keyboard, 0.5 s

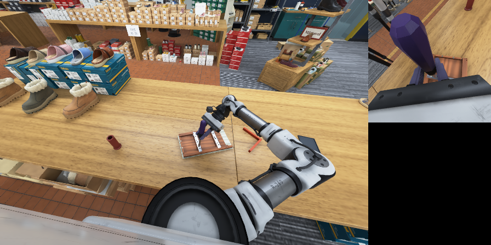R 85 543 368, -65 62 -44, -56 0 83, 27. Base. Head 9 50. Camera 697, 0 76 64, 100 0 0

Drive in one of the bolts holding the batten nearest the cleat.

> f2 x27
